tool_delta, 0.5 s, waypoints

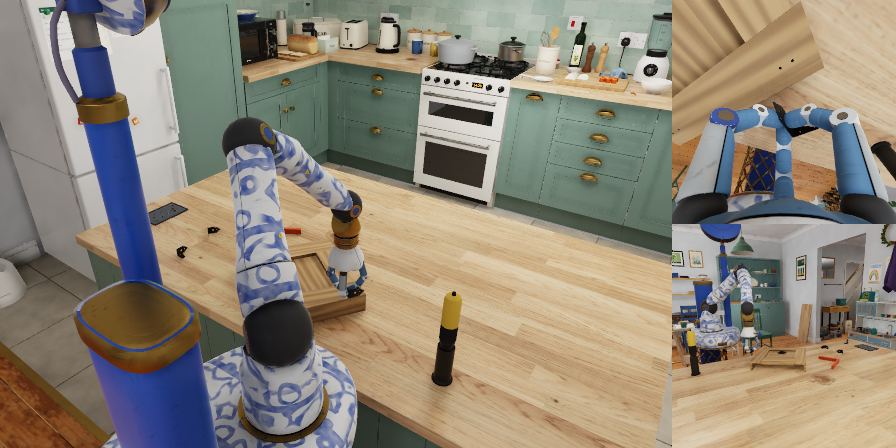R 23 779 1024, 0 100 0, 76 0 -65, 0, tips 0 -8 132, 7 4 132, -7 4 133. Base. Camera 868, 0 49 87, 100 0 0

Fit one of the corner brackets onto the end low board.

R520494506511481501499t500505497i493496495m507497495 B500500500
